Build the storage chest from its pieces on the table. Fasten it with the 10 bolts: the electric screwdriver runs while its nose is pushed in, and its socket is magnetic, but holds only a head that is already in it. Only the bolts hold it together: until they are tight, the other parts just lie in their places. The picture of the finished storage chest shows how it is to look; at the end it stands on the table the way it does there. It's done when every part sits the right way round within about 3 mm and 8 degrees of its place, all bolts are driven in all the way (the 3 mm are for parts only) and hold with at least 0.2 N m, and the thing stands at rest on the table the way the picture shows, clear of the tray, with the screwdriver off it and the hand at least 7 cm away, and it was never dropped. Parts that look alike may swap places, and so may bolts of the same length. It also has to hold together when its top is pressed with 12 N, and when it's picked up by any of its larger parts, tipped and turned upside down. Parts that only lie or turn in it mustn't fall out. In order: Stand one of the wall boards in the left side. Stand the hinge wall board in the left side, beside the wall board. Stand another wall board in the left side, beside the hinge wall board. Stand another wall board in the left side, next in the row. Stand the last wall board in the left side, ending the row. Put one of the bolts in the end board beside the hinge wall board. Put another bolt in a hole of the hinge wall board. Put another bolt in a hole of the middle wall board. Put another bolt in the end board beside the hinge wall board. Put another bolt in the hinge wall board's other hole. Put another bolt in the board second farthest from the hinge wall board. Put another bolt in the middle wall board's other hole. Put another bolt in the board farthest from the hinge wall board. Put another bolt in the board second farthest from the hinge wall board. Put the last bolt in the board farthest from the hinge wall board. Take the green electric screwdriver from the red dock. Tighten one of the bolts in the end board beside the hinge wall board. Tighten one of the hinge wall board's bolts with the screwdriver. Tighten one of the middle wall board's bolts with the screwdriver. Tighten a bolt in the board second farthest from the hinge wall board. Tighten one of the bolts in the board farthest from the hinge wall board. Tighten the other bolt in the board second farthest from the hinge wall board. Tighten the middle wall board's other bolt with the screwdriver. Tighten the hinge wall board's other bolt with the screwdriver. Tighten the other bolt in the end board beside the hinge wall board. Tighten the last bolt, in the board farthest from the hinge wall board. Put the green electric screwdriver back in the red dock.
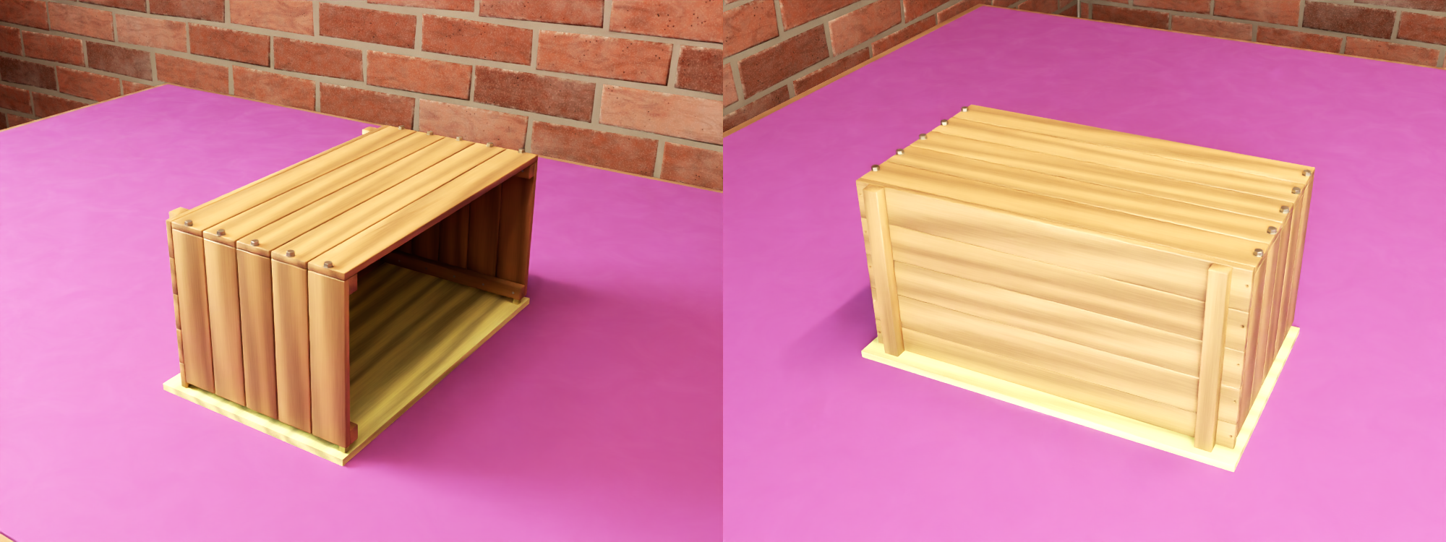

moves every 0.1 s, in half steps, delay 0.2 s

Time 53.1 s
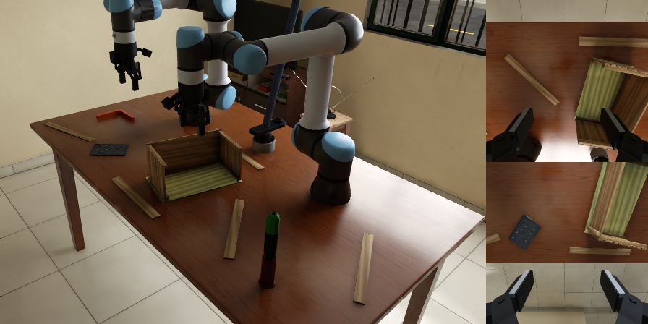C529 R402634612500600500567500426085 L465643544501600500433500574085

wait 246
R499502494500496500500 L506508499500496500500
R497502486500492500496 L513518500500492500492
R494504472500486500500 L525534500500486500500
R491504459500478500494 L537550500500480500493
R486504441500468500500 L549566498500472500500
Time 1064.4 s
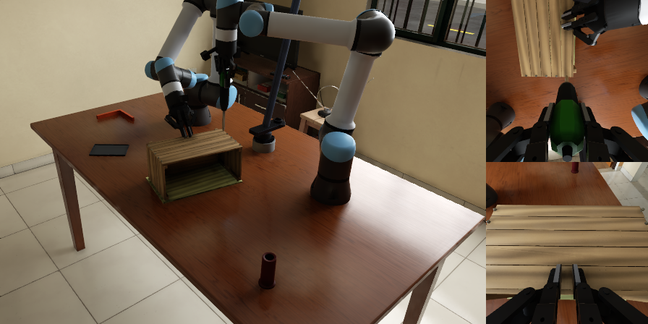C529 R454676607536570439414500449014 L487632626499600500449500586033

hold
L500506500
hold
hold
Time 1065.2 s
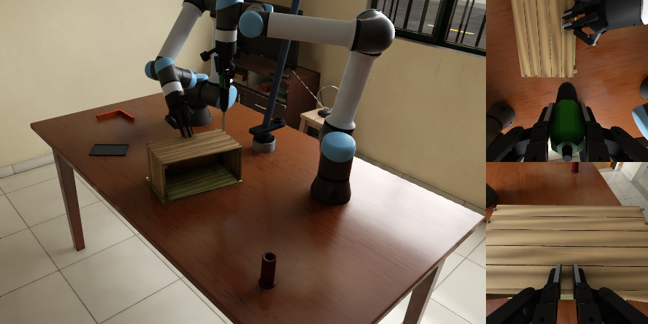C529 R454676607536570439414500449014 L487632626499600499449500586033

hold
hold
L500508500
hold
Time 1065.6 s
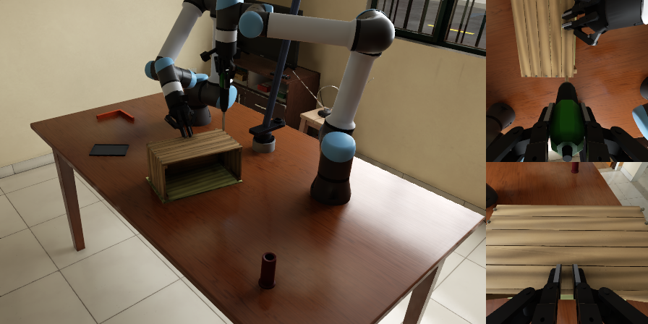C529 R454676607536570439414500449014 L487632626499600499449500586033

hold
hold
hold
hold
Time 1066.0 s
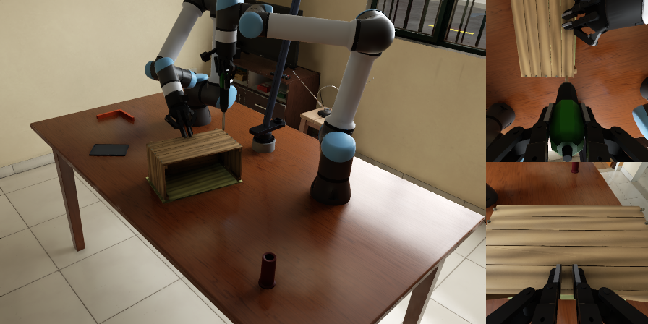C529 R454676607536570439414500449014 L487633626499600499449500586033

hold
hold
L501508502
hold
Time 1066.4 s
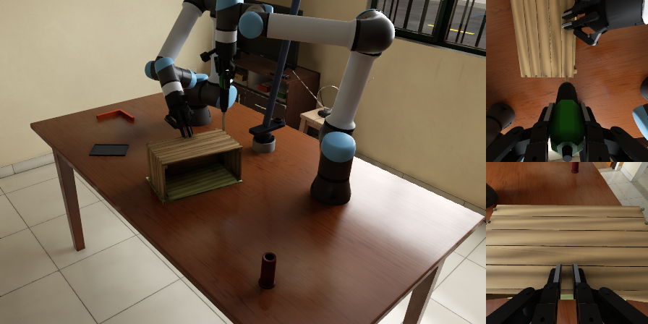C529 R454676607536570439414500449014 L487633626499600499449500586033

hold
hold
hold
hold
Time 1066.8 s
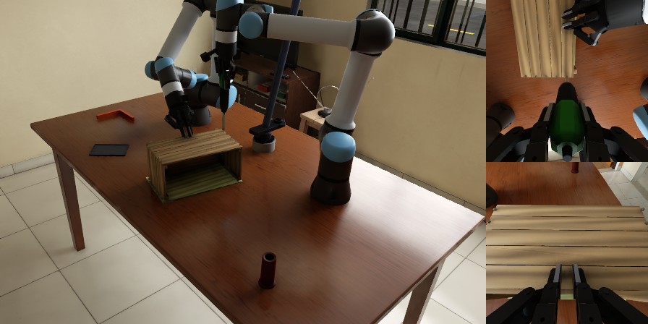C529 R454676607536570439414500449014 L487633626499600499449500586033

L502506499
hold
L500506500
hold
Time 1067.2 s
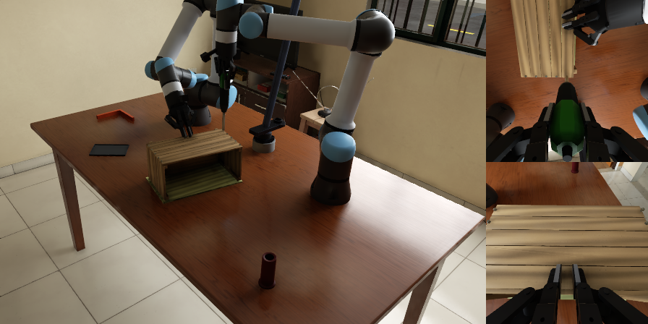C529 R454676607536570439414500449014 L487633626499600499449500586033

L500508500
hold
hold
hold
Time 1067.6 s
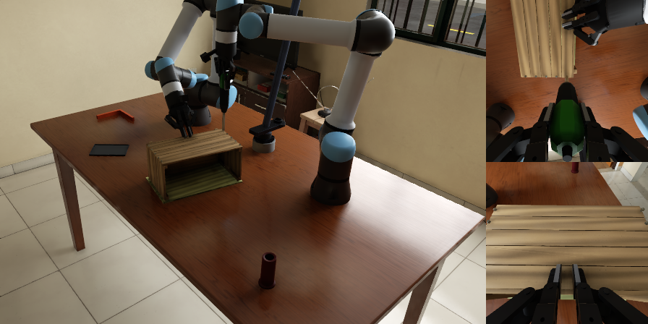C529 R454676607536570439414500449014 L487633626499600499449500586033

hold
hold
hold
hold
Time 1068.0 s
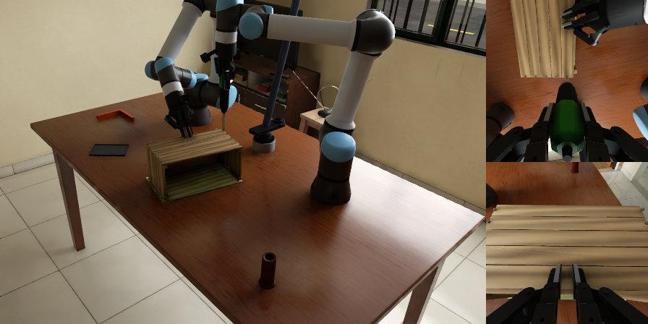C529 R454676607536570439414500449014 L487633626499600499449500586033

hold
hold
hold
L501506502
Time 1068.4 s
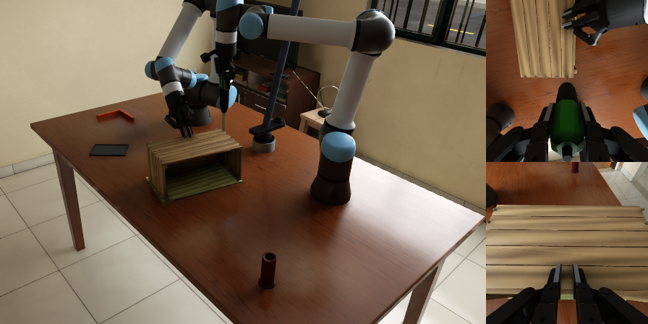C529 R454676607536570439414500449014 L487633626499600499449500586033

hold
hold
L500506500
hold
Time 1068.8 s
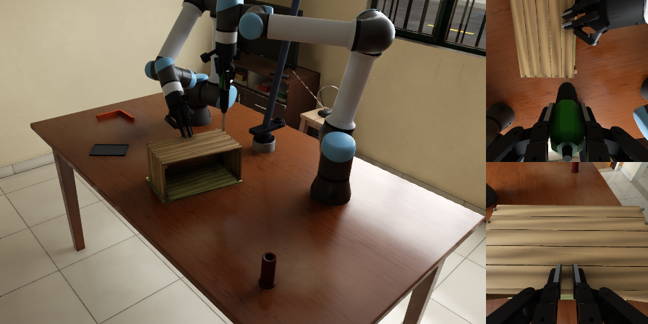C529 R454676607536570439414500449014 L487633626499600499449500586033

hold
hold
L501508502
hold
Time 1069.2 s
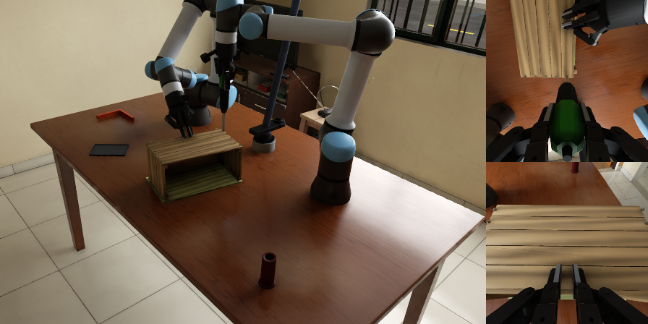C529 R454676607536570439414500449014 L487634626499600499449500586033

L502506499
hold
hold
hold
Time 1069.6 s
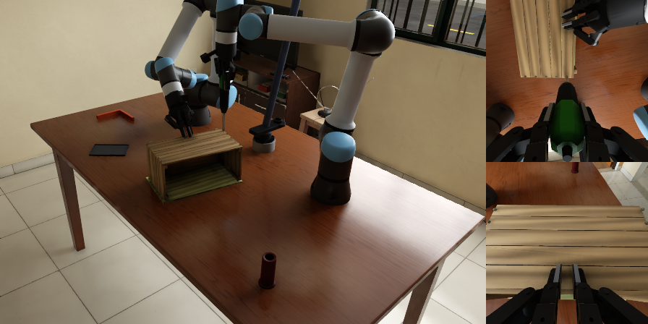C529 R454676607536570439414500449014 L487634626499600499449500586033

hold
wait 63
L501504502
L501498502
L501492502
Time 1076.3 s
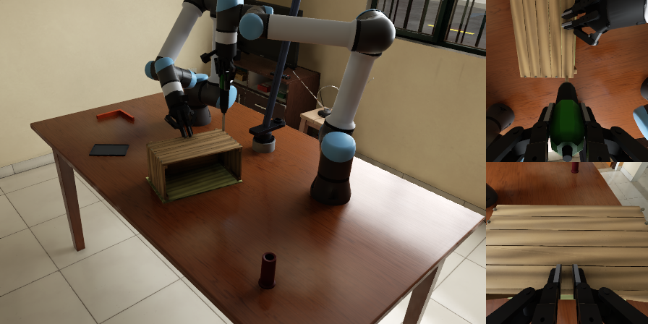C529 R454676607536570439414500449014 L487634626499600499449500586033

L502484499
L502474499
L500468500
L499468498
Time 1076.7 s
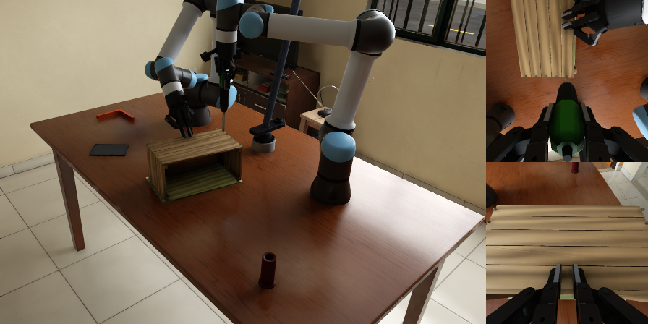C529 R454676607536570439414500449014 L487631626499600500449500586033

L498466496
L501466490
L505476472
L513486449
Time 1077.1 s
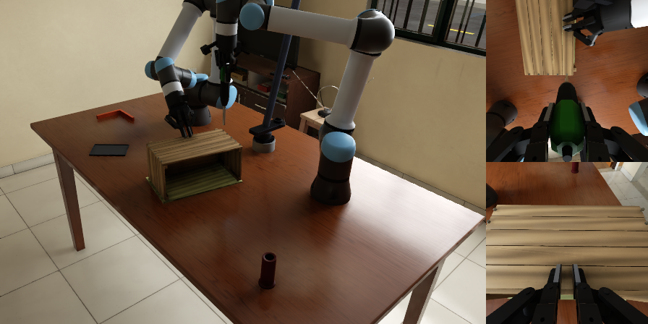C529 R454676607536570439414500449014 L487624626499600500449500586033

L520494423
L520498407
L513502399
L501502397
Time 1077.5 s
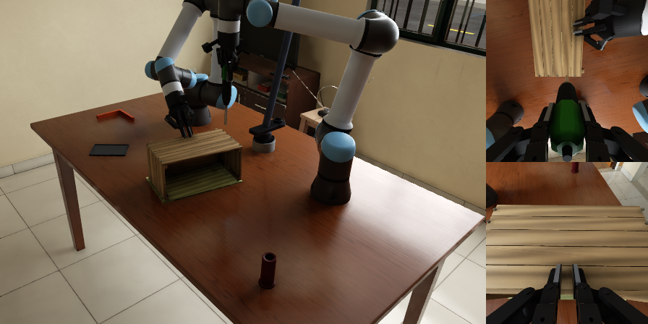C529 R454676607536570439414500449014 L490622612499600500449499586033

L478500401
L454498407
L434498417
L422496429
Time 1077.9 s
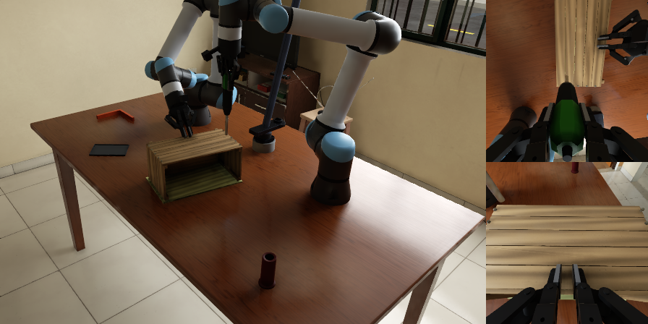C529 R454676607536570439414500449014 L489623593499600501449499586033

L416498439
L415500444
L413500445
L412498443
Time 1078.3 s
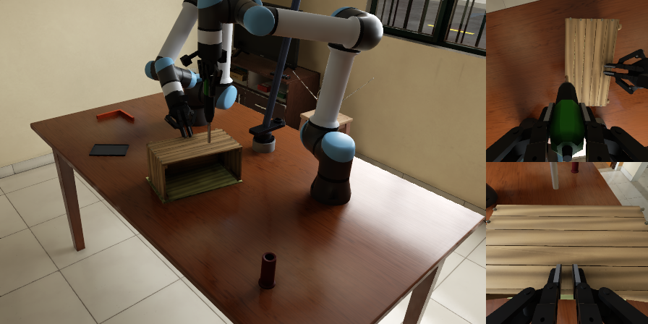C529 R454676607536570439414500449014 L471623576500600500449500586033

L410500440
L415500441
L426502447
L438504458
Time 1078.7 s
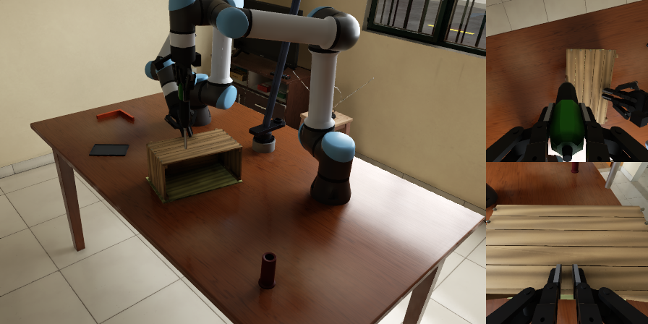C529 R454676607536570439414500449014 L452623563500600500449500586033

L463510475
L482516487
L495516496
L499514498
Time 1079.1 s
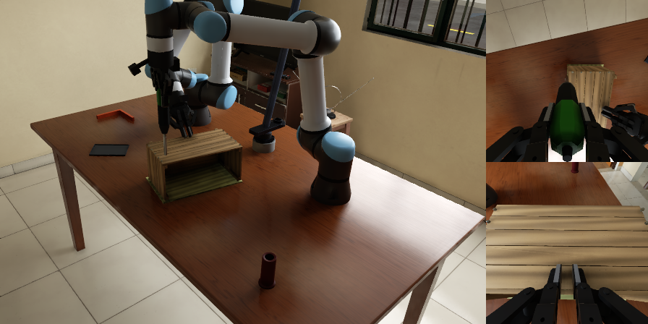C529 R454676607536570439414500449014 L441625555499600500449500586033

hold
hold
hold
hold
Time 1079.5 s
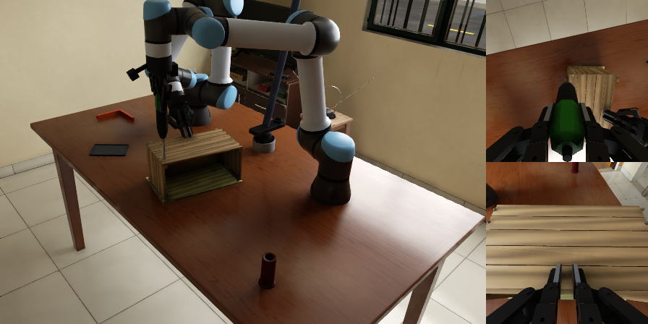C529 R454676607536570439414500449014 L440627555499600500449500586033

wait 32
L499498503
L495498507
L492498514
L487500518
L486504521
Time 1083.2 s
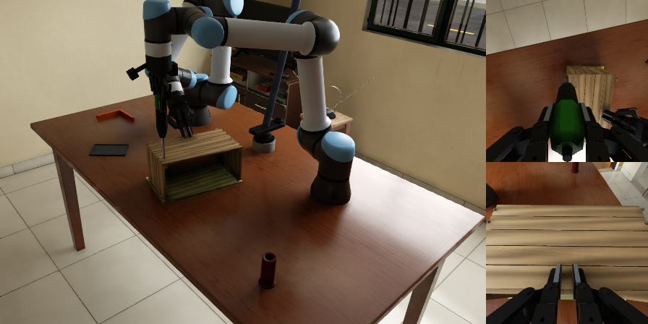C529 R454676607536570439414500449014 L439627556499600500449500586033

L492508514
L498508505
hold
hold
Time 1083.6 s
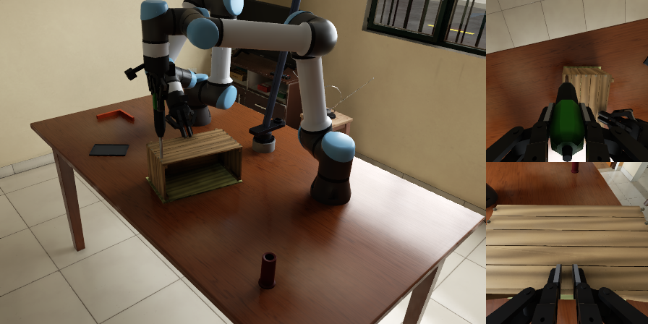C529 R454676607536570439414500449014 L438629559499600500449500586033

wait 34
L500500500
L500504500
L500508500
L500508500
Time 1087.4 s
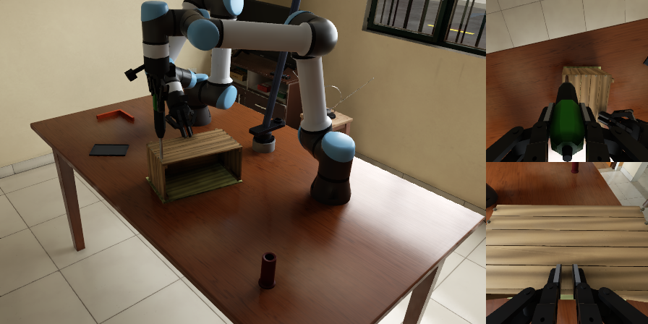C529 R454676607536570439414500449014 L438630559499600500449500586033

L500508500
L500510500
hold
hold
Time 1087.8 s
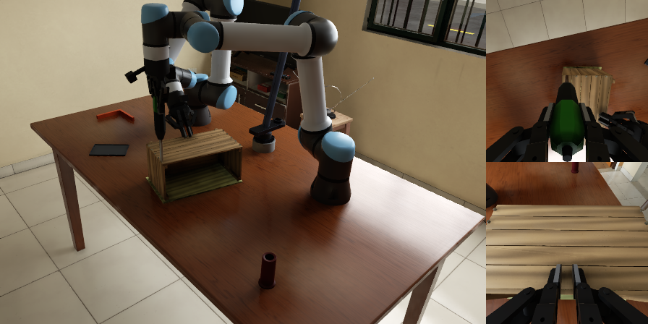C529 R454676607536570439414500449014 L438631559499600500449500586033

L500506500
L500506500
L500508500
hold
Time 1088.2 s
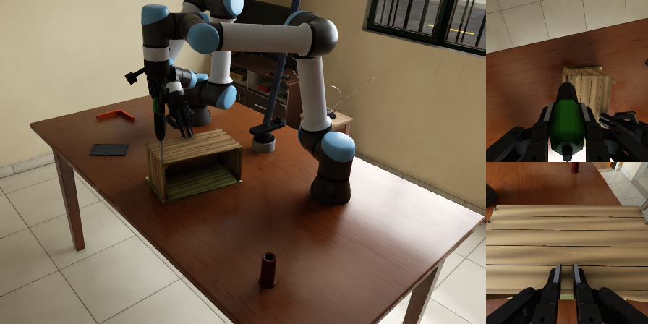C529 R454676607536570439414500449014 L438632559499600499449500586033

hold
hold
L500508500
hold
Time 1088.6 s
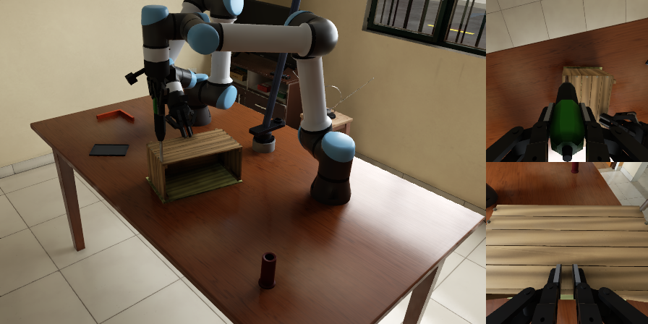C529 R454676607536570439414500449014 L438632559499600500449500586033

hold
hold
L500508500
hold
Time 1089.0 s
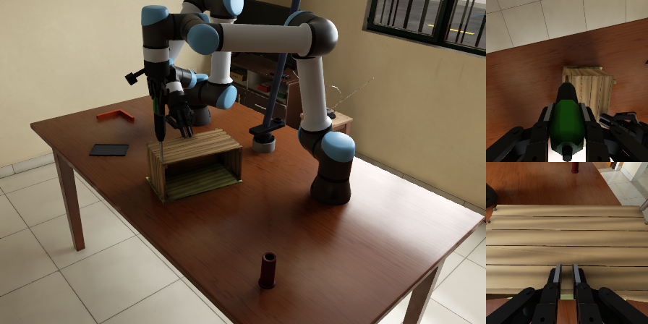C529 R454676607536570439414500449014 L438632559499600500449500586033

hold
L500508500
hold
hold
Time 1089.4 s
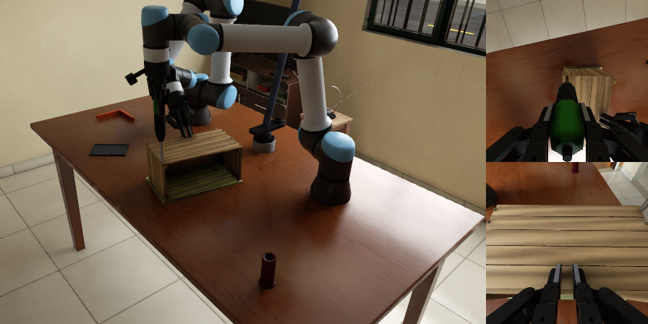C529 R454676607536570439414500449014 L438633559499600500449500586033

hold
hold
L500508500
hold
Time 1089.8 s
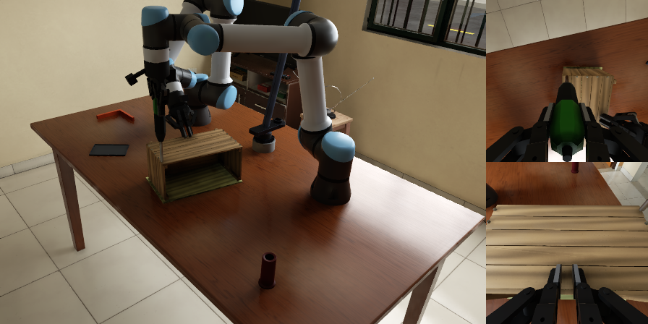C529 R454676607536570439414500449014 L438633559499600500449500586033

L500508500
hold
hold
hold
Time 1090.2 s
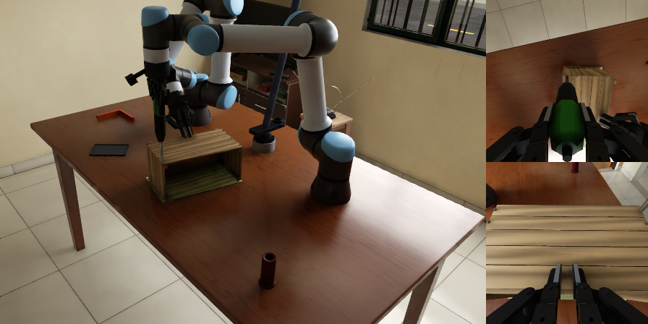C529 R454676607536570439414500449014 L438633559499600500449500586033

L500508500
hold
hold
hold
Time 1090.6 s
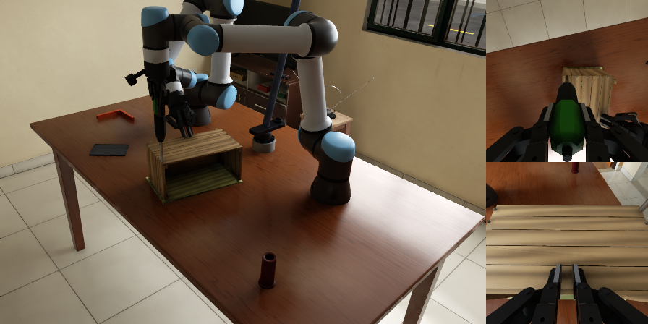C529 R454676607536570439414500449014 L438633559499600500449500586033

hold
L500508500
hold
hold
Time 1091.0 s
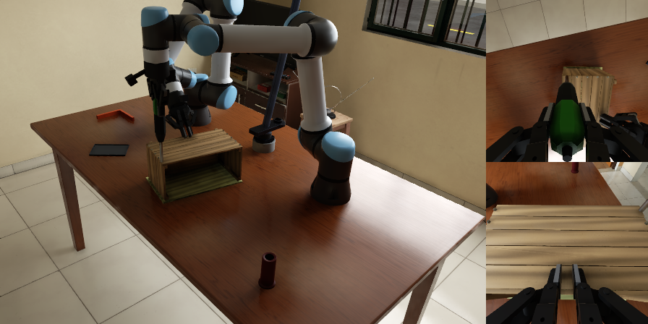C529 R454676607536570439414500449014 L438633559499600500449500586033

L500508500
hold
hold
hold
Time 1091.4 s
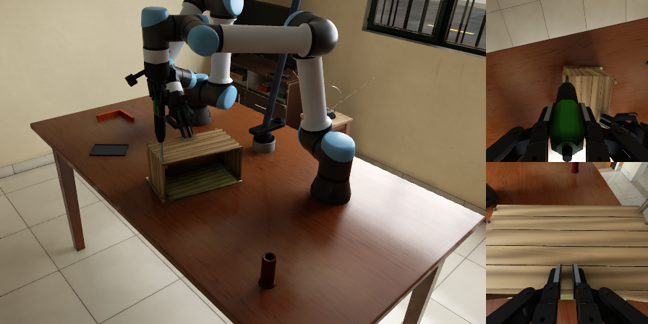C529 R454676607536570439414500449014 L438633559499600500449500586033

hold
hold
L498508501
hold
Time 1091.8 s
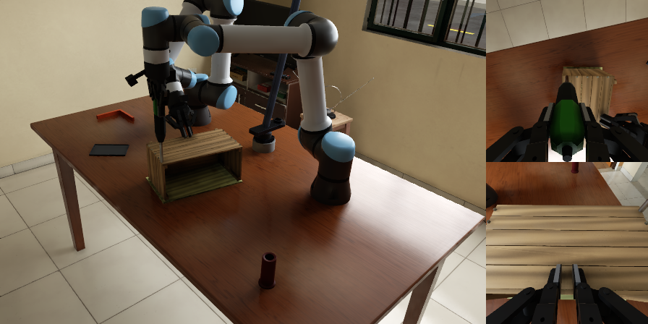C529 R454676607536570439414500449014 L438633559499600500449500586033

hold
hold
L500508500
hold
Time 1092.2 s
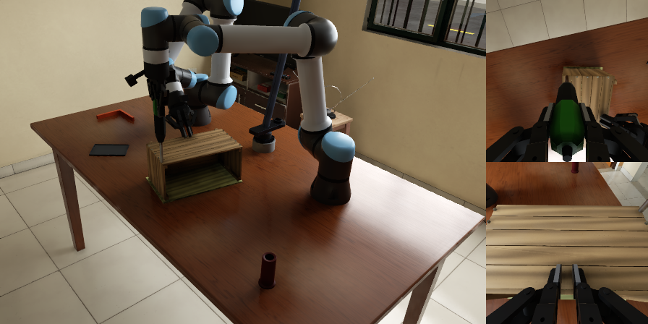C529 R454676607536570439414500449014 L438634559500600500449500586033

hold
hold
hold
L500508500
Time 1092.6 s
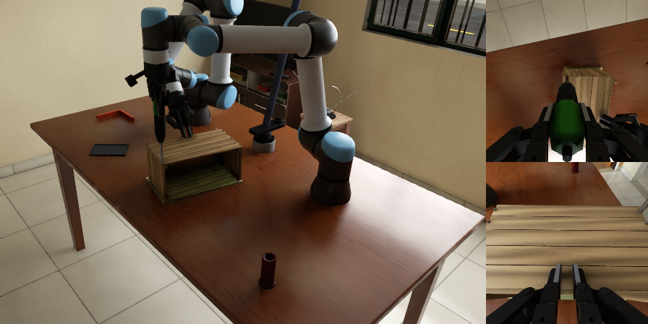C529 R454676607536570439414500449014 L438634559499600500449500586033

hold
hold
hold
hold
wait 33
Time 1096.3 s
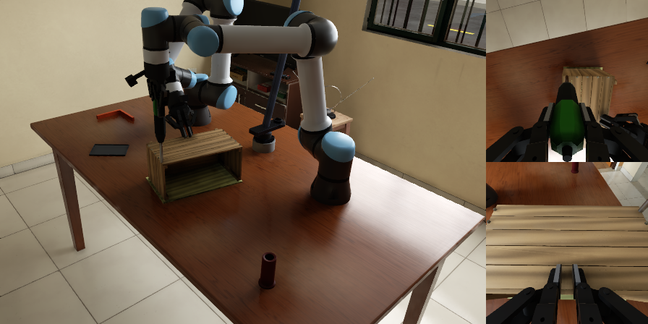C529 R454676607536570439414500449014 L438634559499600500449500586033

hold
hold
hold
hold
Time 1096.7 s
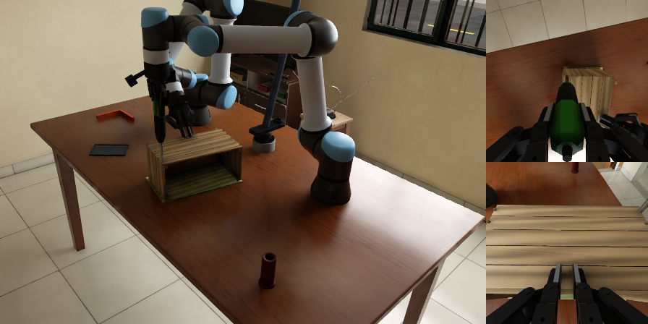C529 R454676607536570439414500449014 L438634559499600500449500586033

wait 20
L500500500
L500494500
L500486500
L501478502
L501466502
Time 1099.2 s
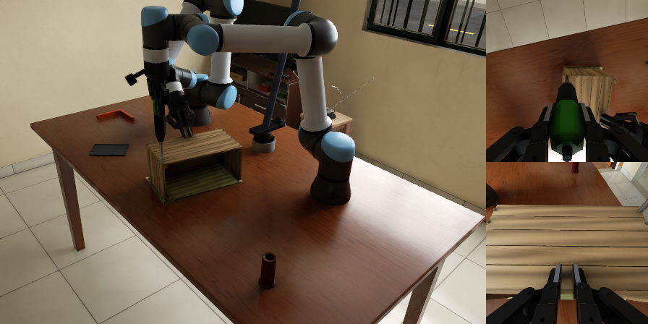C529 R454676607536570439414500449014 L438633559499600500449500586033

L502462499
L509460491502498499500
L518460479500494500500
L540476456500488500500
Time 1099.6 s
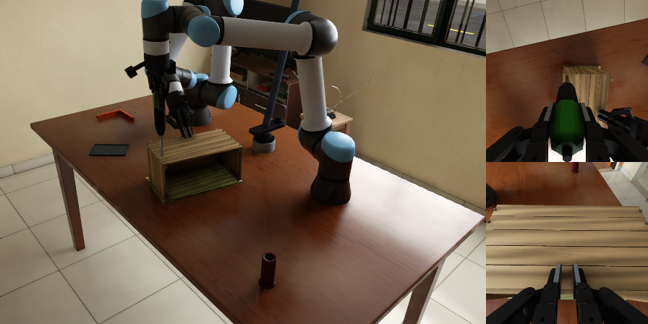C529 R454676607536570439414500449014 L438626559499600500449500586033

L561496432500482500500
L571508422502480499500
L572508424499480498500
L572508424499478498500
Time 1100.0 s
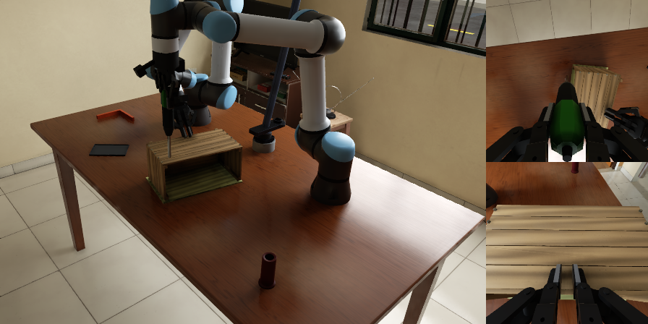C529 R454676607537570439414500449014 L448623548499600501440499580033

L574510423499478498500
L575512420500480500500
L571510422500480500500
L570510423499480498500
